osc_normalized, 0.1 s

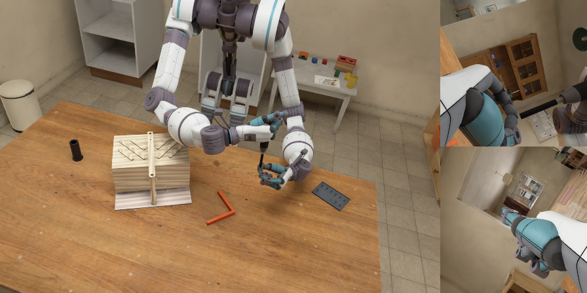R 551 340 444, -91 40 13, 41 91 8, 0, tips 86 116 98, 32 54 86, 7 46 73. L 625 315 226, 25 -92 30, -96 -27 -3, 0, tips 24 -50 133, 28 -65 135, 9 -55 83. Base. Camera 1587 381 1150, -74 -17 -65, -29 95 8

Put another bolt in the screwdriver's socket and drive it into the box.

[0.000, 0.000, -0.004, 0.000, 0.000, 0.000, 1.00, 0.000, 0.000, 0.000, 0.000, 0.000, 0.000, 0.000, 0.000, 0.000, 0.000, 0.000, 0.000, 0.000, 0.000, 0.000, 1.00, 0.000, 0.000, 0.000, 0.000, 0.000, 0.000, 0.000, 0.000, 0.000, 0.000, 0.000, 0.000]
